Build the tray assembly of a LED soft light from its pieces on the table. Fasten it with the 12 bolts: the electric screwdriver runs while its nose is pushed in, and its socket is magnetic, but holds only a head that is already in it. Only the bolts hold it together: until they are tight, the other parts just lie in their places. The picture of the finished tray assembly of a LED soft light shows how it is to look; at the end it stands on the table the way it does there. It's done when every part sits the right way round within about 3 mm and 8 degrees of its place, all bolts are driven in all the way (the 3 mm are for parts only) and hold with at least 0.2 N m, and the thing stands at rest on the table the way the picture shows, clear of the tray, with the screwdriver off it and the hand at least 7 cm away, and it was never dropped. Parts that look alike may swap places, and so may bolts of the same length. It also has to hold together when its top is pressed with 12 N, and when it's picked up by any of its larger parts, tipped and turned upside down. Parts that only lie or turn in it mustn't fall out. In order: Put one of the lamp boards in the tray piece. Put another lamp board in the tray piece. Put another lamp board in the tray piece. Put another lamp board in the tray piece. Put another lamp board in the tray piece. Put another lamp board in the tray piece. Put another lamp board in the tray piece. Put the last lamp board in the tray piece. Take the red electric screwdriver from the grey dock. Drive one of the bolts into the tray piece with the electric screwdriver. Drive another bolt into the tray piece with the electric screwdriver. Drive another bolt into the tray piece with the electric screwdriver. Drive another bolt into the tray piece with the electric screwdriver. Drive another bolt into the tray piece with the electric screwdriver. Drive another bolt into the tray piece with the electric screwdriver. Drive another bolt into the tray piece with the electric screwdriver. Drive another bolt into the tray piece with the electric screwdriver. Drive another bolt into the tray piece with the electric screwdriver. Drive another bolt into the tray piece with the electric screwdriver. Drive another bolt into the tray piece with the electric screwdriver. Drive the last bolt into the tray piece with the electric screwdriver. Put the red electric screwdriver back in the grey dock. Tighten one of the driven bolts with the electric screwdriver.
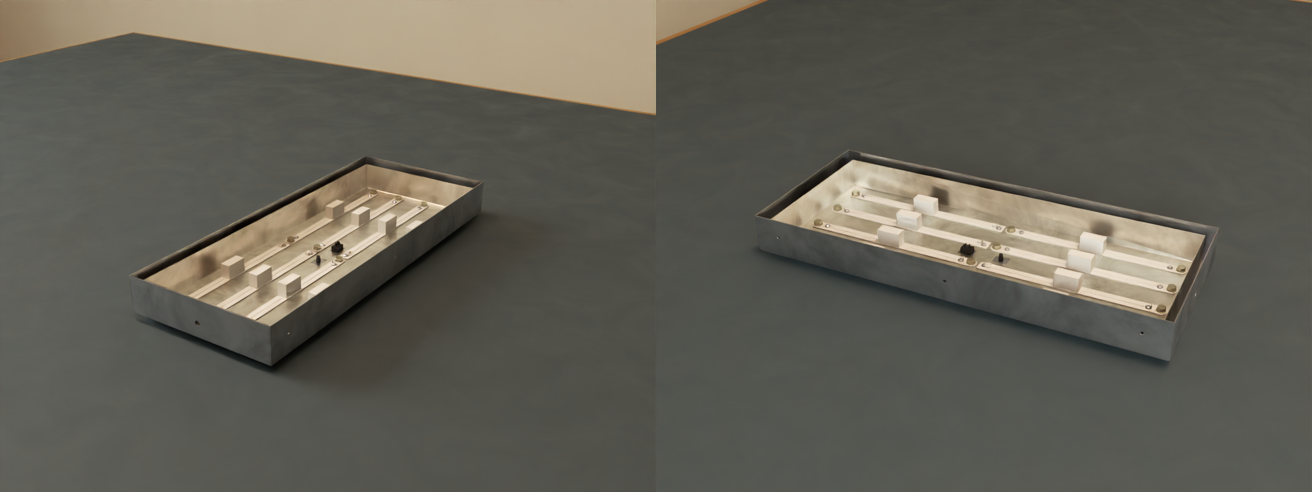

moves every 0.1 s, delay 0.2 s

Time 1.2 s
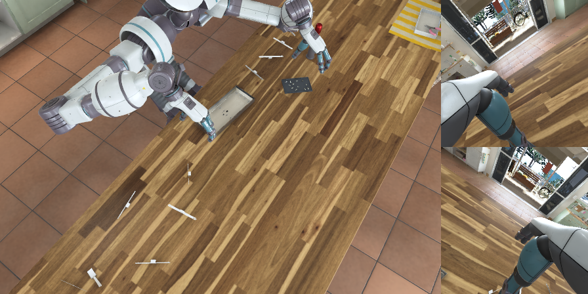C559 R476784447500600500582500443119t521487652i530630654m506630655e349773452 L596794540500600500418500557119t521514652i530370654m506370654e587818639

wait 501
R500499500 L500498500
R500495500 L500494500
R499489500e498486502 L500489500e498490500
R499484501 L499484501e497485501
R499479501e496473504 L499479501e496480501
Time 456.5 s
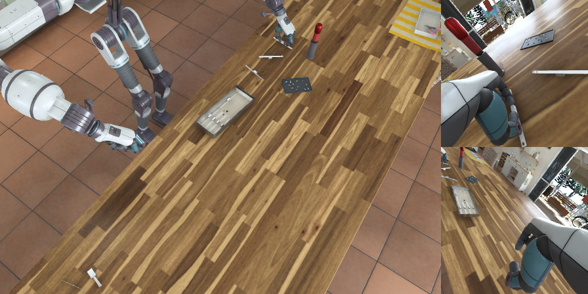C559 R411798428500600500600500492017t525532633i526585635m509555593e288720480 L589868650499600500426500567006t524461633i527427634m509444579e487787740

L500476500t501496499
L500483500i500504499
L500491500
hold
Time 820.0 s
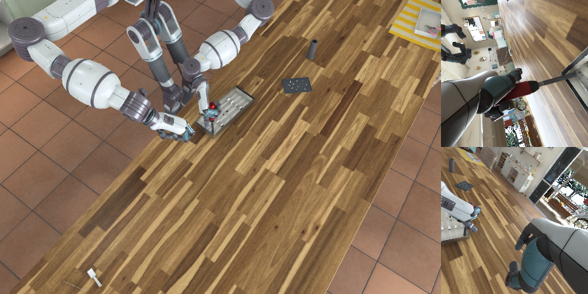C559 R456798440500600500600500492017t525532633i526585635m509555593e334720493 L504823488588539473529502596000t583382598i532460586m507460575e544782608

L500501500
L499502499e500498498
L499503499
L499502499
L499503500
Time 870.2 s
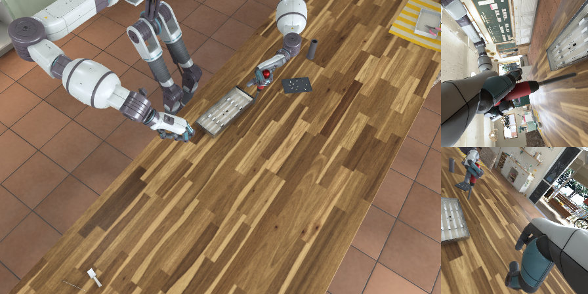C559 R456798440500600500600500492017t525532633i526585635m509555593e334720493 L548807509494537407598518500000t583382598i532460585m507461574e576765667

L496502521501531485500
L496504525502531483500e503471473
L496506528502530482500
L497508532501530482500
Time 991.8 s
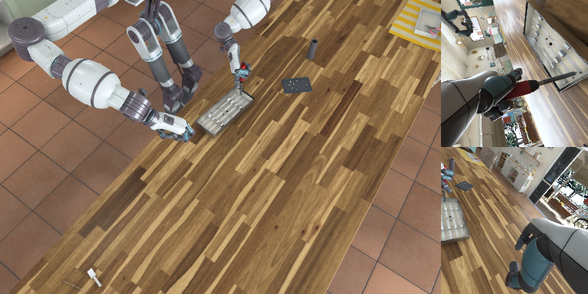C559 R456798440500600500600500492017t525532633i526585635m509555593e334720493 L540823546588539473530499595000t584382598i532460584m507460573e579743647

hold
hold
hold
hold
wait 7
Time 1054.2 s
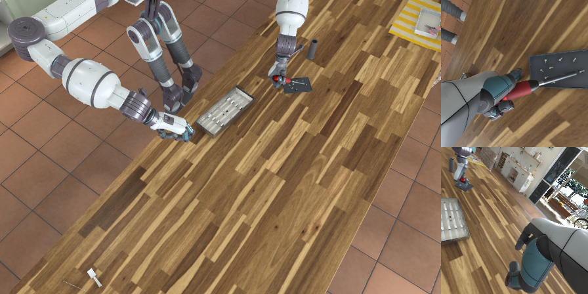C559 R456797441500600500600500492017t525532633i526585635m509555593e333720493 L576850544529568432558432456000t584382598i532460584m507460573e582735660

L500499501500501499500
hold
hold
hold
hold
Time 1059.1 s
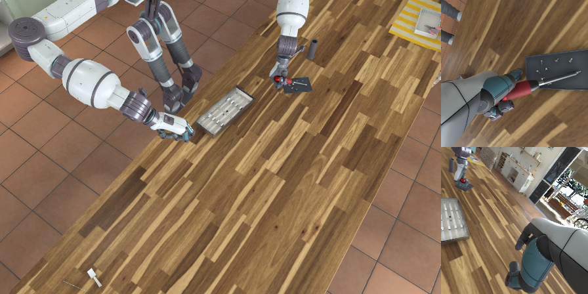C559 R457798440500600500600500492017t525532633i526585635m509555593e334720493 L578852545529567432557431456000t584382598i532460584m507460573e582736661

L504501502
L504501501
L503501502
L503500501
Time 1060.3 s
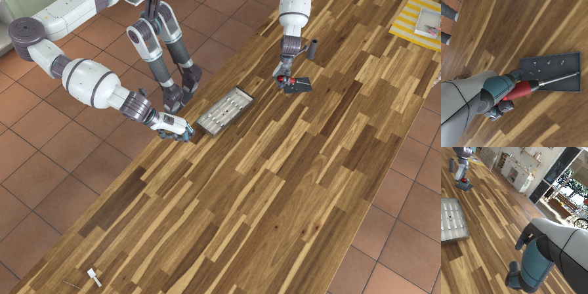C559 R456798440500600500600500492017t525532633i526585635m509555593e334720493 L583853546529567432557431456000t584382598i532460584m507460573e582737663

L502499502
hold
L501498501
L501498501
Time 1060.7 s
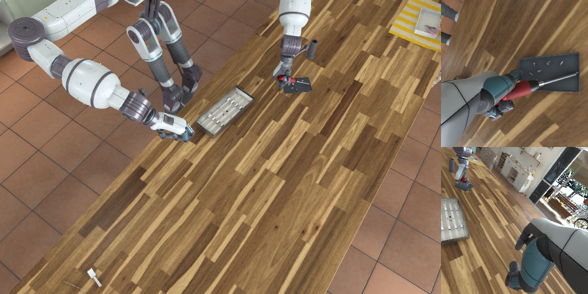C559 R456798440500600500600500492017t525532633i526585635m509555593e333720493 L583853547529567432557431456000t584382598i532460584m507460573e582737663

L500497501
L498496500
L497494499
L495492499e501492498
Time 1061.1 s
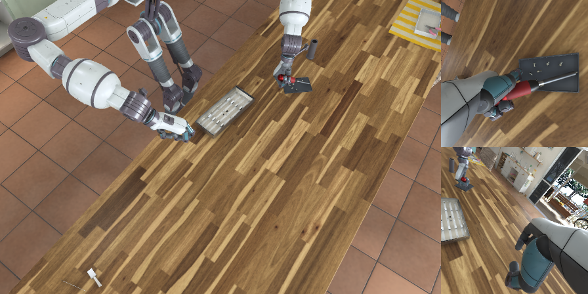C559 R457798440500600500600500492017t525532633i526585635m509555593e334720493 L583852547529567432558431456000t584382598i532460584m507460573e582736664

L494490499
L495490498
L496491498
L497495499
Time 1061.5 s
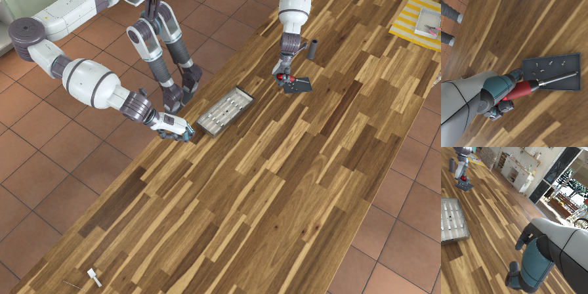C559 R456798440500600500600500492017t525532633i526585635m509555593e334720493 L581849546529567432557431456000t584382598i532460584m507460573e583734663

hold
hold
hold
hold
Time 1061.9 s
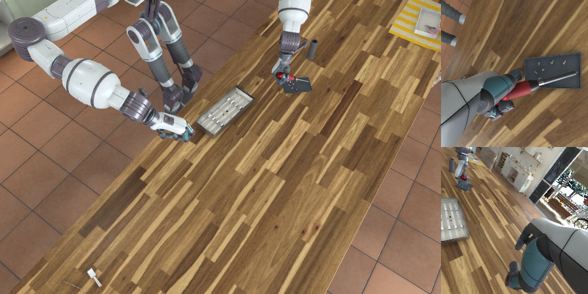C559 R456798440500600500600500492017t525532633i526585635m509555593e333720493 L581847546529567432557431456000t584382598i532460584m507460573e583733663

hold
hold
hold
hold
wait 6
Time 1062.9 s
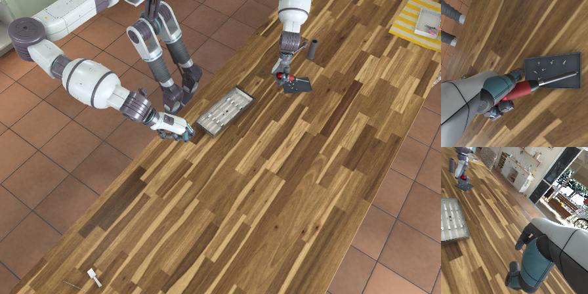C559 R456798440500600500600500492017t525532633i526585635m509555593e333720493 L581847546529567432557431456000t584382598i532460584m507460573e583733663

hold
hold
hold
hold
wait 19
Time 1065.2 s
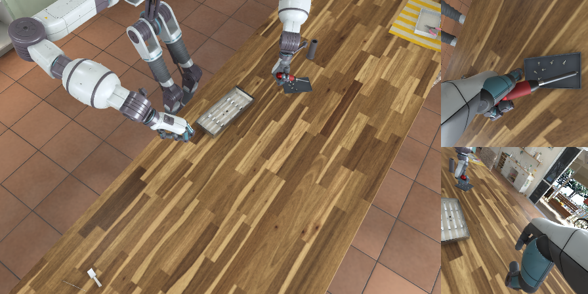C559 R456798440500600500600500492017t525532633i526585635m509555593e333720493 L581847546529567432557431456000t584382598i532460584m507460573e583733663

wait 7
L498496500
L497490500
L491481496501498501500e500488498
L482474490500496502500
L474471481500494504500e499484487
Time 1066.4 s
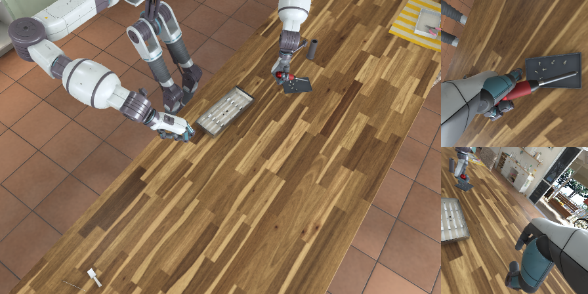C559 R457798440500600500600500492017t525532633i526585635m509555593e333720493 L580845546529567432558431456000t584382598i532460584m507460573e583732664

L471474475500490506500
L473474469498485509500e497492480
L478476468496481511500
L484476470494478513500e497497489
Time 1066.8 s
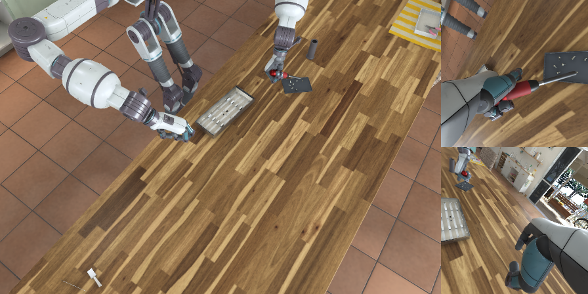C559 R456798441500600500600500492017t525532633i526585635m509555593e334720493 L569834537532568435567435465000t584382598i532460584m507460573e583727659

L486477472492476513500
L489476476490475513500
L489479482489475512500e501496504
L489481488487476510500e503507513
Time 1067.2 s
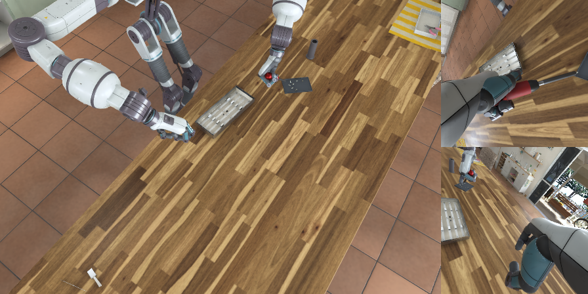C559 R457797440500600500600500492017t525532633i526585635m509555593e333719493 L563824525541569440584446496000t584382598i532460584m507460573e581725653

L487482493486477509500e504534524
L485486499486477508500e502555530
L485488503486478506500
L483487506485478503500
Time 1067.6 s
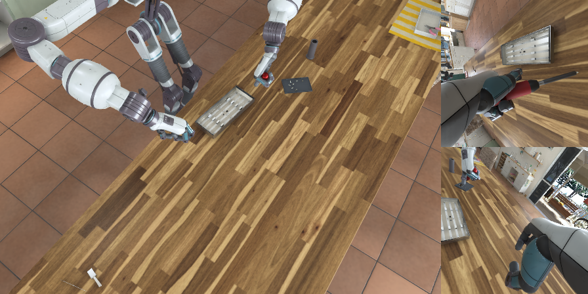C559 R456798440500600500600500492017t525532633i526585635m509555593e334720493 L558816520551566445586462534000t584382598i532460584m507460573e582730657

L478490509484477502500
L472491510483477500500
L467492512483476498500
L461493513483476497500
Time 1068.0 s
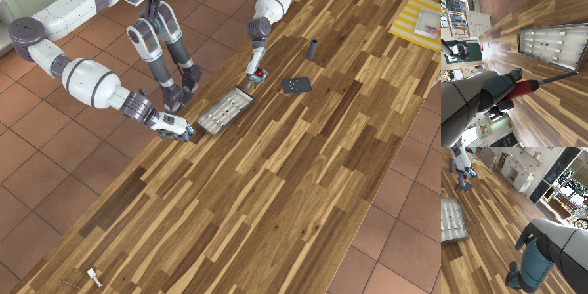C559 R456798441500600500600500492017t525532633i526585635m509555593e334720493 L551812523565558451571477567000t584382598i532460584m507460573e580753667

L455495512484477496500
L451497509487480495500
L449501504490484495500e463551465
L450507499493488495500
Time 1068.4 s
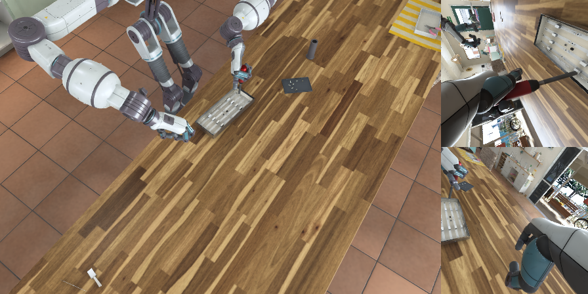C559 R457797441500600500600500492017t525532633i526585635m509555593e334720493 L535809528580547463545492589000t584382598i532460584m507459573e569782665

L456515495496492496500
L465522494498496498500e473525478
L480525497499498499500
L493523500
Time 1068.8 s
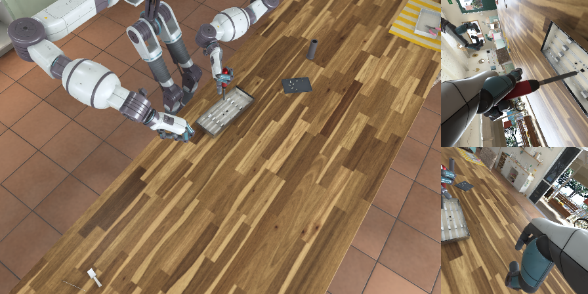C559 R456798440500600500600500492017t525532633i526585635m509555593e334720493 L517812527587539472531499595000t584382598i532460584m507459573e555800652

L499518502
L501511501e500502504
hold
hold
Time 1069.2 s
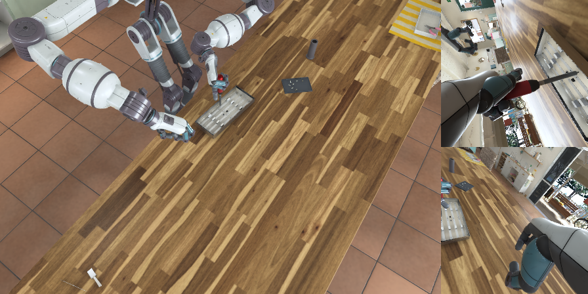C559 R457797441500600500600500492017t525532633i526585635m509555593e334720493 L513821527588538472530499595000t584382598i532460584m507459573e549805650

hold
L499500500500500501500
hold
hold
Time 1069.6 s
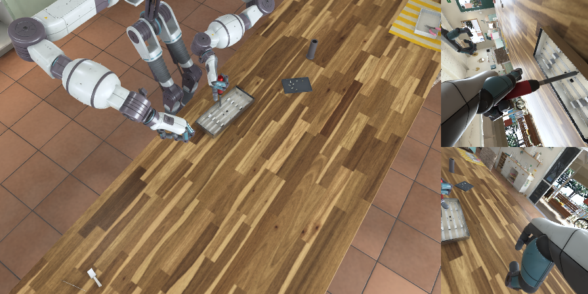C559 R456798440500600500600500492017t525532633i526585635m509555593e333720493 L513822527588538472530499595000t584382598i532460584m507459573e549805651

L500499501500500501500
hold
hold
hold
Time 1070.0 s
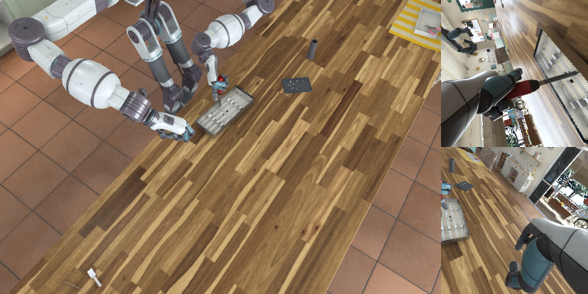C559 R456798440500600500600500492017t525532633i526585635m509555593e334720493 L513822527588539472530499595000t584382598i532460584m507459573e549805651

hold
hold
hold
hold
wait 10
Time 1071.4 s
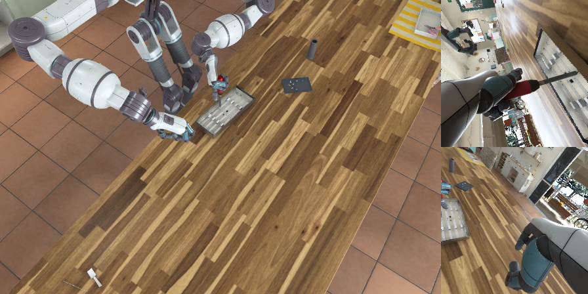C559 R456798440500600500600500492017t525532633i526585635m509555593e334720493 L513822527588539472530499595000t584382598i532460584m507459573e549805651

hold
hold
hold
hold
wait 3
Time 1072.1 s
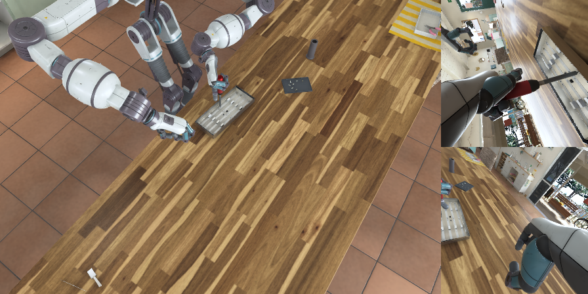C559 R456798440500600500600500492017t525532633i526585635m509555593e334720493 L513822527588539472530499595000t584382598i532460584m507459573e549805651

hold
hold
hold
hold
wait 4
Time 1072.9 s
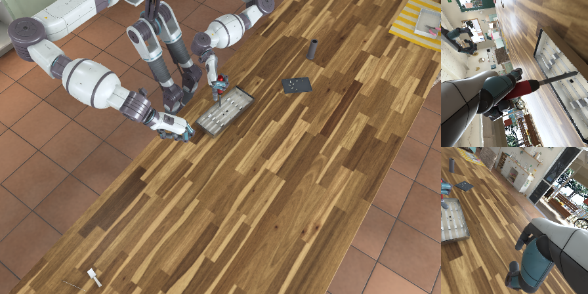C559 R456798440500600500600500492017t525532633i526585635m509555593e334720493 L513822527588539472530499595000t584382598i532460584m507459573e549805651

hold
hold
hold
hold
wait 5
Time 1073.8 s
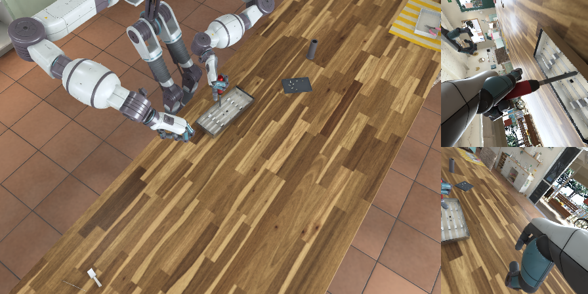C559 R456798440500600500600500492017t525532633i526585635m509555593e334720493 L513822527588539472530499595000t584382598i532460584m507459573e549805651

hold
hold
hold
hold
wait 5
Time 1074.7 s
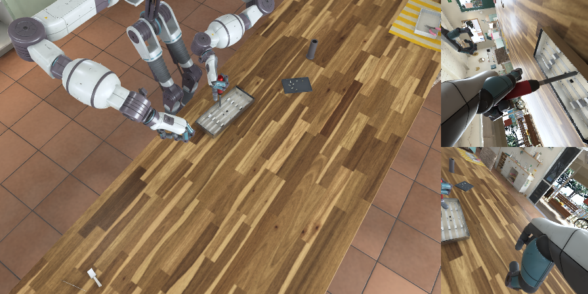C559 R456798440500600500600500492017t525532633i526585635m509555593e334720493 L513822527588539472530499595000t584382598i532460584m507459573e549805651

hold
hold
hold
hold
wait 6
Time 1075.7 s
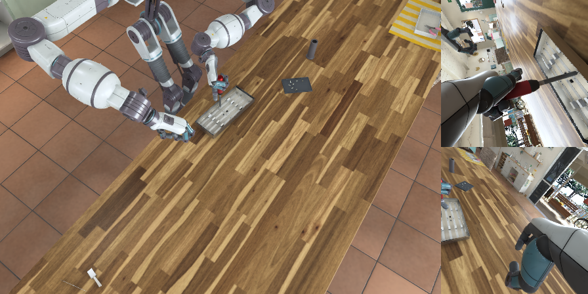C559 R456798440500600500600500492017t525532633i526585635m509555593e334720493 L513822527588539472530499595000t584382598i532460584m507459573e549805651

hold
hold
hold
hold
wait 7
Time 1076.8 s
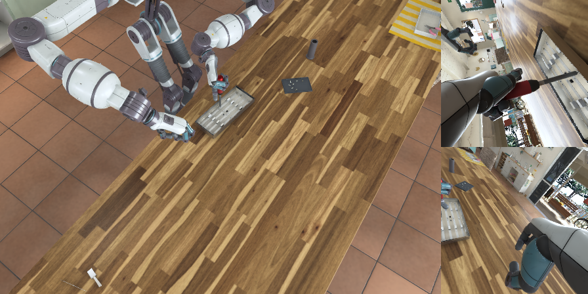C559 R456798440500600500600500492017t525532633i526585635m509555593e334720493 L513822527588539472530499595000t584382598i532460584m507459573e549805651

hold
hold
hold
hold
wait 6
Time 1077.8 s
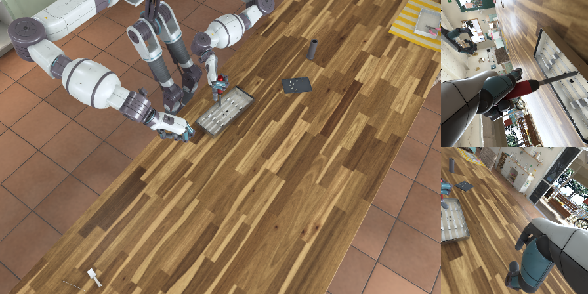C559 R456798440500600500600500492017t525532633i526585635m509555593e334720493 L513822527588539472530499595000t584382598i532460584m507459573e549805651

hold
hold
hold
hold
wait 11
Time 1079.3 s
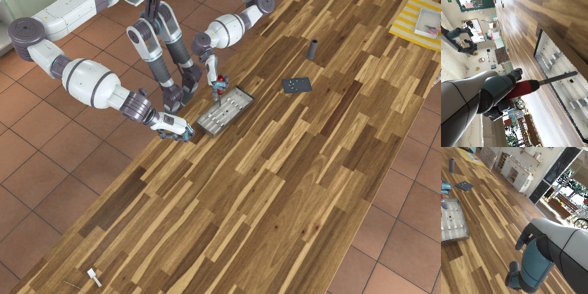C559 R456798440500600500600500492017t525532633i526585635m509555593e334720493 L513822527588539472530499595000t584382598i532460584m507459573e549805651

hold
L499500499
L498501498
L498502498
L499503499
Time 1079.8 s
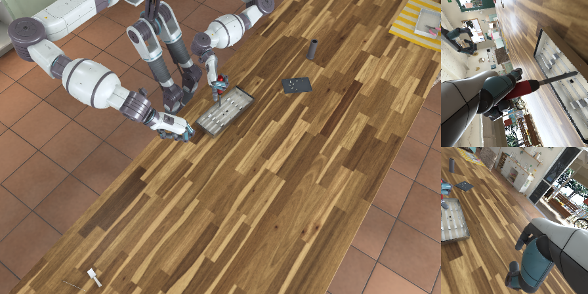C559 R456798440500600500600500492017t525532633i526585635m509555593e334720493 L513822527588539472530499595000t584382598i532460584m507459573e549805651

L500503500
L500503500
L500503500
hold
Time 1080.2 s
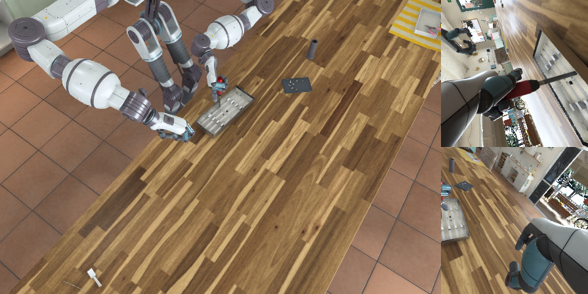C559 R456798440500600500600500492017t525532633i526585635m509555593e334720493 L513823526588539472530499595000t584382598i532460584m507459573e548806651

L500502500
L500502500
hold
L500499500
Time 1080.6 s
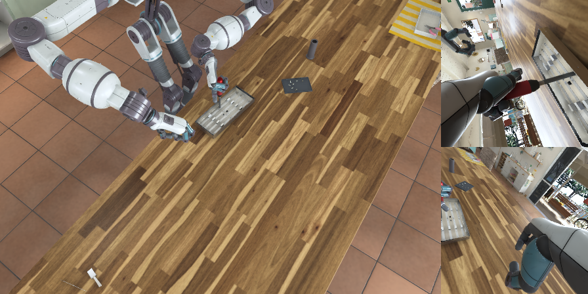C559 R456798440500600500600500492017t525532633i526585635m509555593e334720493 L513825526588539472530499595000t584382598i532460584m507459573e548806651

L500499500
hold
hold
hold
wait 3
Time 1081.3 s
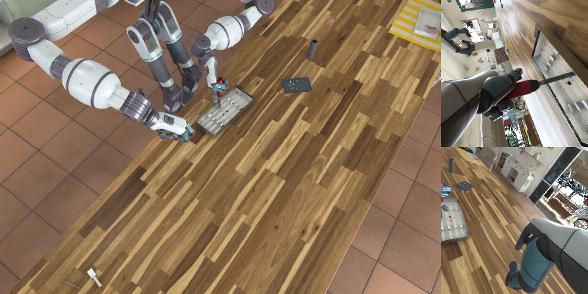C559 R456797440500600500600500492017t525532633i526585635m509555593e334720493 L513824526588539472530499595000t584382598i532460584m507459573e548807651

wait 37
L499500501
hold
hold
L500500500
hold
hold
hold
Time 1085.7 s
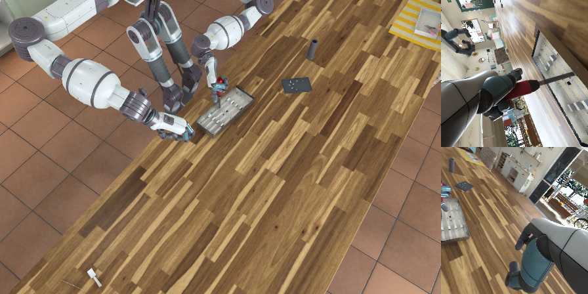C559 R456798440500600500600500492017t525532633i526585635m509555593e334720493 L513825526588539472530499595000t584382598i532460584m507459573e548807651

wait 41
L499500501
L499501502
hold
L500502502499500500500
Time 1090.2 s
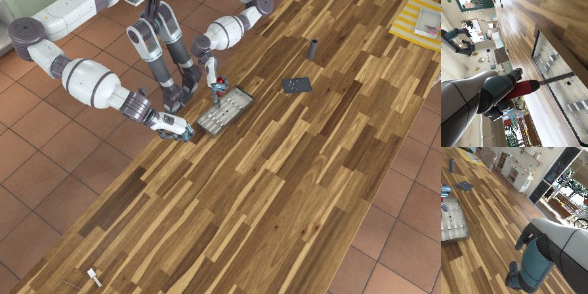C559 R456798440500600500600500492017t525532633i526585635m509555593e333720493 L513825527588539472530499595000t584382598i532460584m507459573e548807651

L501504501
L501504500499500500500
L501504499
hold
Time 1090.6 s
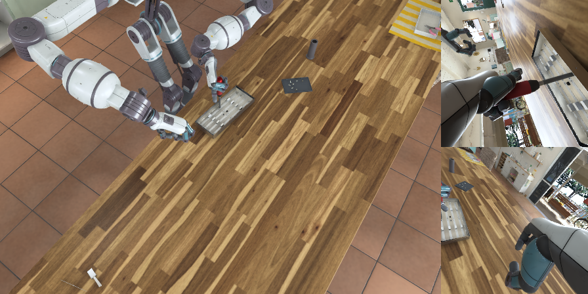C559 R456798441500600500600500492017t525532633i526585635m509555593e334720493 L513825527588538472530501595000t584382598i531459584m507459573e548807652

L501503500
L501503500
hold
L500503500
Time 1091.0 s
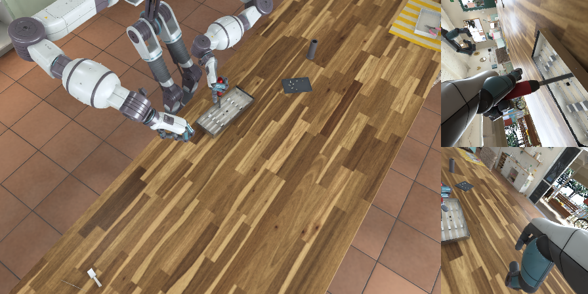C559 R456798441500600500600500492017t525532633i526585635m509555593e334720493 L513826527588539472530501595000t584382598i531460584m507459573e548807653

L500503500
hold
L500503500
hold
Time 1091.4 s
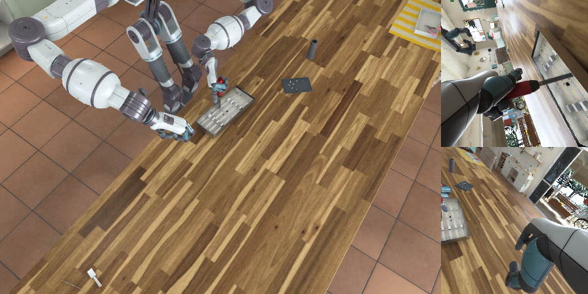C559 R456798441500600500600500492017t525532633i526585635m509555593e334720493 L513826527588539472530501595000t584382598i531460584m507459573e548808653

L500503500
hold
L500503500
hold
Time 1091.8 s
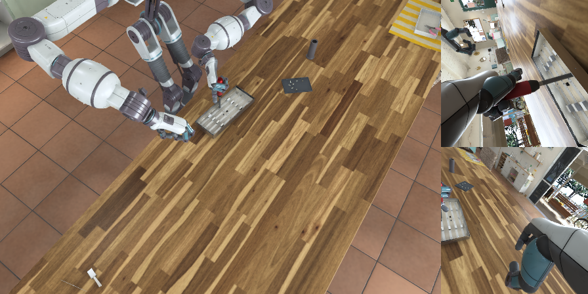C559 R456797441500600500600500492017t525532633i526585635m509555593e334720493 L513826527588539472530501595000t584382598i531460584m507459573e548808653

L500503500
hold
L500503500
hold
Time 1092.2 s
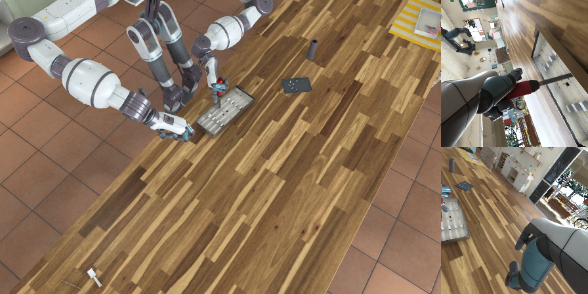C559 R456797441500600500600500492017t525532633i526585635m509555593e334720493 L513826527588539472530501595000t584382598i531460584m507459573e548808653

hold
L500503500
L500504500
hold
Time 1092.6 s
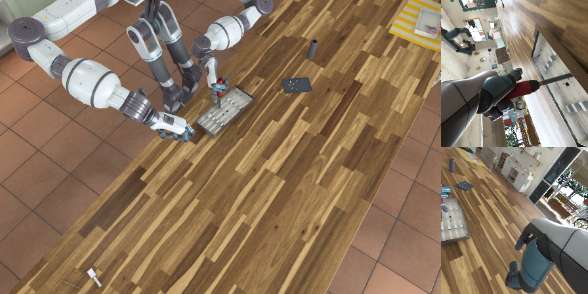C559 R456797441500600500600500492017t525532633i526585635m509555593e334720493 L513826527588539472530501595000t584382598i531460584m507459573e548808653

hold
hold
L500504500
hold
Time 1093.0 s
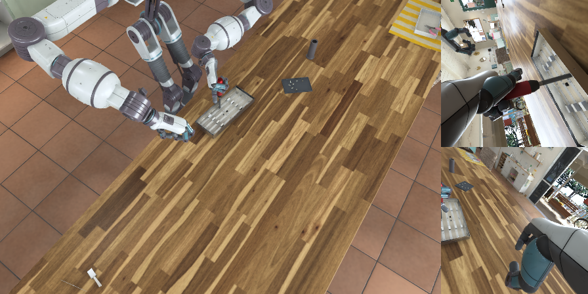C559 R456797441500600500600500492017t525532633i526585635m509555593e334720493 L513826527588539472530501595000t584382598i531460584m507459573e548808653

hold
hold
hold
hold
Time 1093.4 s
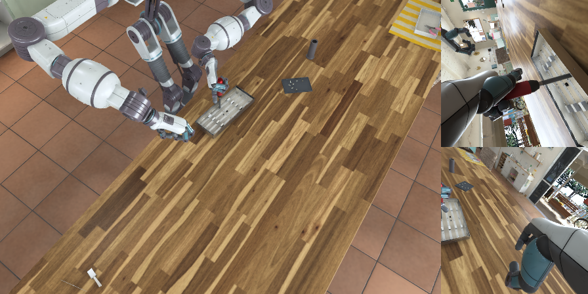C559 R456797441500600500600500492017t525532633i526585635m509555593e334720493 L513827527588539472530501595000t584382598i531460584m507459573e548808653

hold
L500503500
hold
hold
